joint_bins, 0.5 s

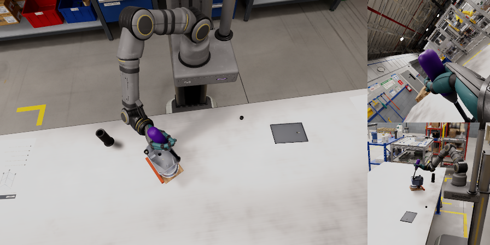R joints 59 55 21 98 91 84 -62, 506 -117 277, 21 96 17, 96 -24 13, 0, tips 15 48 99, 18 54 103, 4 38 101. Torso joints 578. Base. Camera 757 -80 870, -46 0 -89, 9 100 -4

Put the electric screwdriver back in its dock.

131 130 129 125 128 135 132 0 128 128 128 128 128 128 128 128 128 128 128 128 128
